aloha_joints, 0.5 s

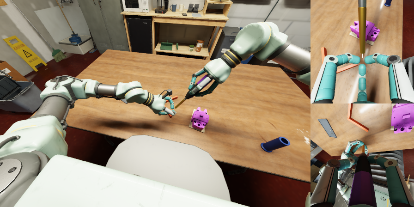R joints 94 39 -80 100 -88 94 0, 455 -76 243, -19 52 -83, -85 -52 -13, 25, tips 0 -19 145, 19 12 145, -17 10 145. L joints 73 43 -88 127 -132 48 -55, 431 -4 105, 22 -73 -64, -73 -56 39, 13, tips 0 15 133, 12 -7 133, -13 -7 133. Torso joints 290. Base. Camera 101 16 560, 61 14 -78, 22 -98 0
[1.266, 0.745, -1.539, 2.215, -2.302, 0.831, -0.960, 0.09, 0.000, 0.015, 0.133, 0.012, -0.007, 0.133, -0.013, -0.007, 0.133, 1.644, 0.682, -1.395, 1.751, -1.543, 1.649, 0.004, 0.17, 0.000, -0.019, 0.145, 0.019, 0.012, 0.145, -0.017, 0.010, 0.145, 0.290, 0.000, 0.000, 0.000]

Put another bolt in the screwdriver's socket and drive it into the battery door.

[1.276, 0.762, -1.546, 2.206, -2.250, 0.831, -0.983, 0.10, 0.000, 0.015, 0.133, 0.013, -0.007, 0.133, -0.013, -0.007, 0.133, 1.676, 0.689, -1.405, 1.746, -1.549, 1.685, -0.021, 0.07, 0.002, 0.003, 0.134, -0.014, -0.007, 0.120, 0.013, -0.001, 0.125, 0.290, 0.000, 0.000, 0.000]
